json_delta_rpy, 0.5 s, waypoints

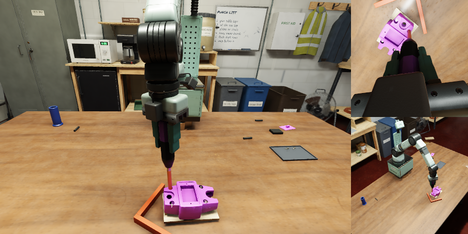R 521 -50 958, 2 7 -100, -62 -78 -6, 32. Camera 877 -56 1187, -91 6 -41, 5 100 3

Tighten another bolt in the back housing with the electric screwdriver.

{"arm": {"position": {"x": 13.1, "y": -5.1, "z": 2.5}, "rotation": {"roll": 0.0, "pitch": -0.6, "yaw": 35.4}, "grip": 0.00}}
